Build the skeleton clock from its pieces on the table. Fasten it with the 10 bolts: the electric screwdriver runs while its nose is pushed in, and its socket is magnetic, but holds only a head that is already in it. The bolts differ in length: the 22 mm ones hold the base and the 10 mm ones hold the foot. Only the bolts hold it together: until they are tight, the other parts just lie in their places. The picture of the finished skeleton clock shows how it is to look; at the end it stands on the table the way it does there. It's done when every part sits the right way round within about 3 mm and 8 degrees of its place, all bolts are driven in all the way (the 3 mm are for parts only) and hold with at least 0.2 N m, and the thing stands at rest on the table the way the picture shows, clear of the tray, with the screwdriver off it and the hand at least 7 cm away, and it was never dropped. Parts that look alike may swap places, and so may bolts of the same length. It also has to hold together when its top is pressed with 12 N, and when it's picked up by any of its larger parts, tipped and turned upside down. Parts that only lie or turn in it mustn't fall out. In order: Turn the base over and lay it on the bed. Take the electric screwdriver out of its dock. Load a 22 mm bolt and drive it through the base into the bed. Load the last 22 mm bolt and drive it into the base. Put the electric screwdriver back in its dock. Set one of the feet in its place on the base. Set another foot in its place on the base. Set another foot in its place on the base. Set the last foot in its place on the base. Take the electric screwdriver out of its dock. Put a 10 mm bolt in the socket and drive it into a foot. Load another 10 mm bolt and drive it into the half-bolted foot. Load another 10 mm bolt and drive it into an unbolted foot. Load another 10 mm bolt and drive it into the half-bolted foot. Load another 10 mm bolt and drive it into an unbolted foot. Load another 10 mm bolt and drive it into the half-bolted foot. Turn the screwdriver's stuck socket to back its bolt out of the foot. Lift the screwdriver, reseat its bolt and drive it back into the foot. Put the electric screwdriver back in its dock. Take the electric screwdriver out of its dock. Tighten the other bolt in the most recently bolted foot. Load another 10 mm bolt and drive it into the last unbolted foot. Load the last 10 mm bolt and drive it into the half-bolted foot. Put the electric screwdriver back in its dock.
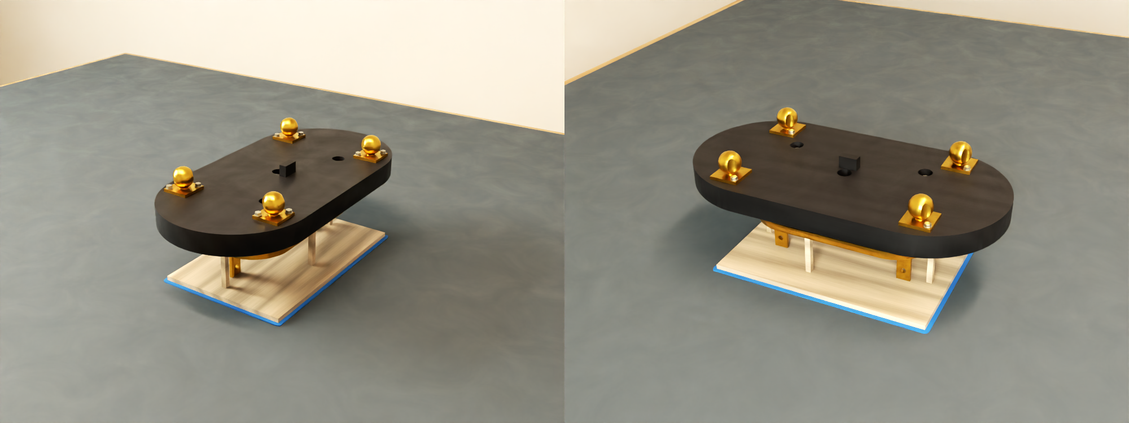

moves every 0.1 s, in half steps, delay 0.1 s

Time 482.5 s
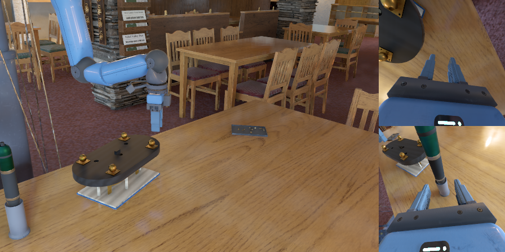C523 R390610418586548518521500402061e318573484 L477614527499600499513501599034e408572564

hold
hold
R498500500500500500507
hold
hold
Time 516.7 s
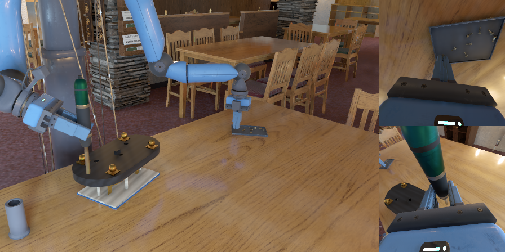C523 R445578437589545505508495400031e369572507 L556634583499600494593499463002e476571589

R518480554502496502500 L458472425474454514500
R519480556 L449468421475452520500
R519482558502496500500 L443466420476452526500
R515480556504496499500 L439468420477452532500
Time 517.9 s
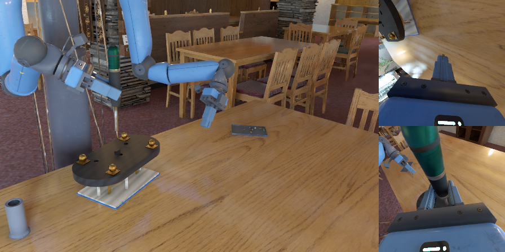C523 R457565473587547513515500401031e366574523 L518614534467577446562561549002e460574587

R505486530 L431474436502466550500
R503496520502498500500 L434474437504466552500
R504504512 L434478441506468554500
R501506506 L435480443508470553500
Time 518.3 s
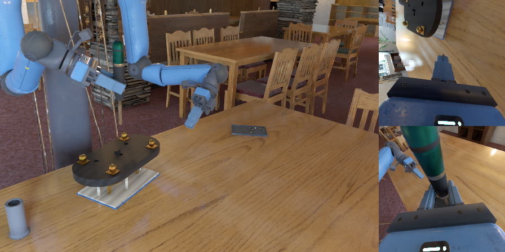C523 R458564478587547515516501401031e365574525 L503608521454563437520576562002e456574588

R500502502 L435480443510472553500
L435480445512474553500
L435480447512476555500
L437480445514476554500
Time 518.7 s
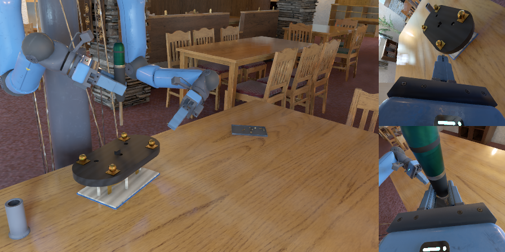C523 R459564479587547515516501401031e364574525 L488604508445548432477570568002e452574589

L439480445516478554500
L439482445517480556500
L437484445517482556500
L442488450518484554500
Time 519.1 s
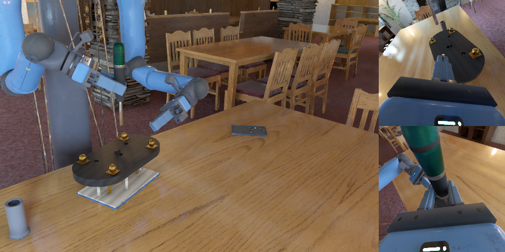C523 R459564479587547515516501401031e364574525 L475600496438532428442543569002e450574590

L449492455518484552500
L453494461515488544500
L458494466513490534500
L466496465510492525500
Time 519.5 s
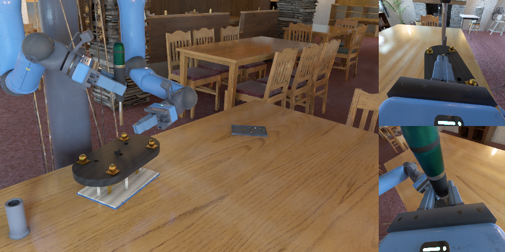C523 R459564479587547515516501401031e364574525 L463598487436518426426510566002e450574590

L470498464505496517500
L475498469501498508500
L478498475
L486498486
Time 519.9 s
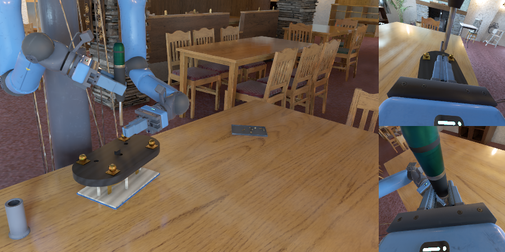C523 R459564478587547515516501401031e364574525 L457597480436514424424500564002e451574589

hold
hold
hold
hold
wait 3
